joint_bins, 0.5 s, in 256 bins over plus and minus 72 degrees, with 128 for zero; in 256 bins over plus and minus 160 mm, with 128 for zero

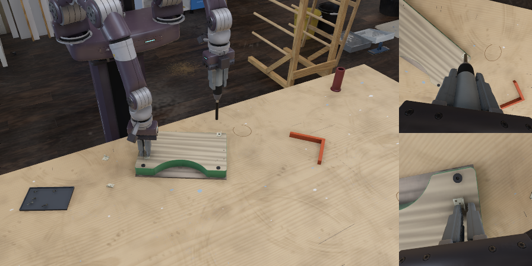R joints -13 52 37 68 0 24 -136, 468 -93 56, -2 -1 -100, -50 -87 2, 12. L joints 0 30 17 97 0 36 0, 471 190 253, 0 0 -100, 0 100 0, 32. Torso joints 789. Base. Camera 1415 -361 899, -70 35 -62, 46 89 -1

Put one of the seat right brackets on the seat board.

128 127 128 129 128 128 128 32 128 128 128 128 128 128 128 60 128 128 128 128
